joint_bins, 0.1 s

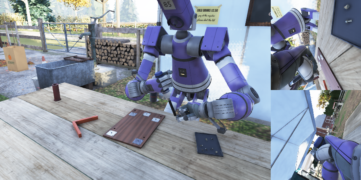R joints 62 5 -31 89 123 -48 22, 475 133 288, -55 72 43, 82 57 9, 0, tips 35 65 102, 20 38 68, 5 37 67, -9 34 61. L joints 61 40 -21 86 111 -98 -157, 483 152 85, 38 -80 -47, 92 38 9, 0, tips 17 -41 106, 19 -53 108, 7 -45 64, -10 -42 57. Torso joints 353. Base. Camera 1186 430 498, -77 -54 -35, -58 82 0

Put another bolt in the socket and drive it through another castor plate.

128 128 128 128 128 128 128 0 128 128 128 128 128 128 128 128 128 128 128 128 128 128 128 129 128 128 129 0 128 128 128 128 128 128 128 128 128 128 128 128 128 128 128 128
